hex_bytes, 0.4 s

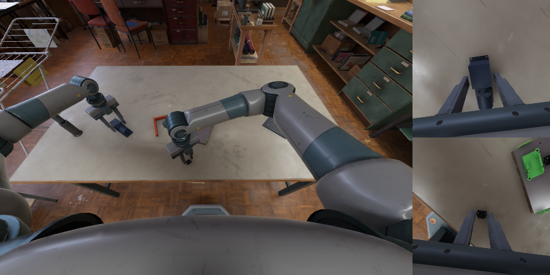R -90 608 277, 0 100 0, 78 0 62, 29. L -499 617 486, 0 100 -1, 56 0 83, 59. Base. Head -1 56. Camera 647, 0 84 55, 100 0 0

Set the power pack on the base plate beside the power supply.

800800800800800800C617FC800809813811801D95800800800800800
